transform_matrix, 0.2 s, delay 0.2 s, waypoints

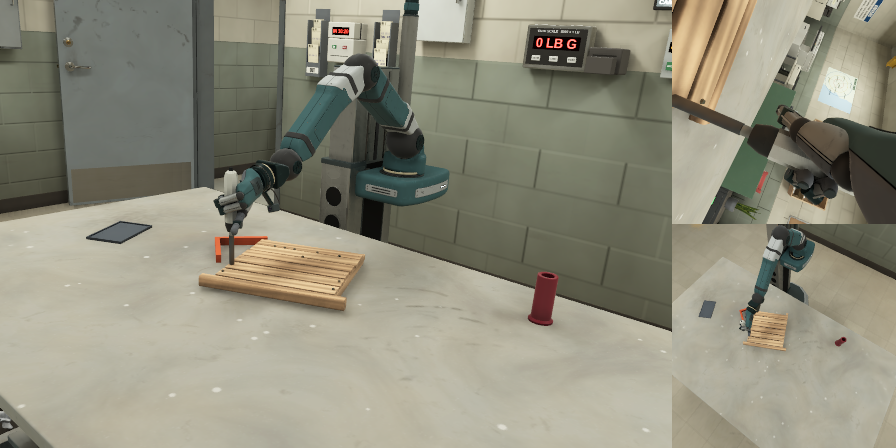R 56 -787 148, -55 -75 -36, 78 -62 11, 0, tips 65 96 79, 21 32 68, 4 34 60. Base. Camera 977 -1580 501, -57 77 -29, 79 60 6
matrix: 0.308 0.777 -0.550 0.056 0.216 -0.619 -0.755 -0.787 -0.927 0.114 -0.358 0.148; gripper: 0.000; thumb: 0.065 0.096 0.079; index: 0.021 0.032 0.068; middle: 0.004 0.034 0.060
base: 0.000 0.000 0.000

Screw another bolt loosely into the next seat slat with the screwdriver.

matrix: 0.301 0.777 -0.553 0.054 0.215 -0.620 -0.755 -0.787 -0.929 0.108 -0.353 0.141; thumb: 0.064 0.095 0.079; index: 0.022 0.034 0.064; middle: 0.005 0.038 0.054
base: 0.000 0.000 0.001
